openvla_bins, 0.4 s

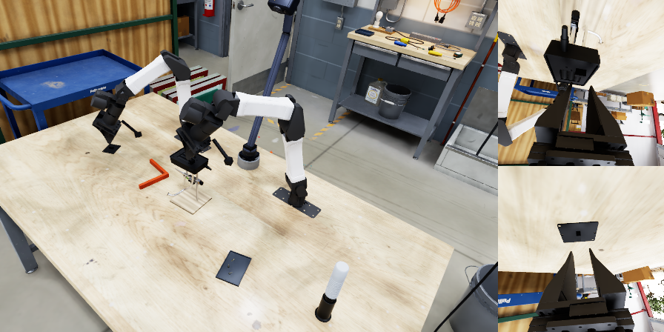R -613 -116 1518, -58 62 52, -3 63 -78, 28. L -195 -35 1164, -62 37 69, -53 46 -71, 30. Camera 921, 9 -80 -60

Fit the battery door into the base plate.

128 124 127 145 77 63 110 157 140 86 137 83 104 163
